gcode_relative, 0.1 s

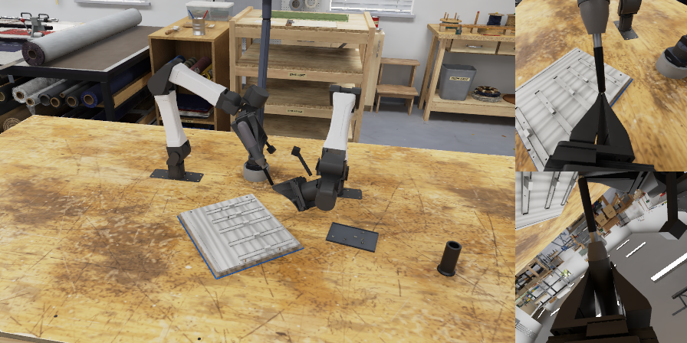R 250 38 227, 97 19 -15, -10 88 47, 31. L 261 106 118, -14 -85 -51, -92 30 -25, 2. Camera 1373 222 798, -86 -14 -49, -17 99 2

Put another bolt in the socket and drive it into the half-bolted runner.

T1 G91 G1 X0.0 Y0.0 Z0.0 A0.0 B0.0 C0.0 S26.6
T2 G91 G1 X-0.5 Y0.3 Z-0.1 A0.5 B3.1 C1.6 S1.5
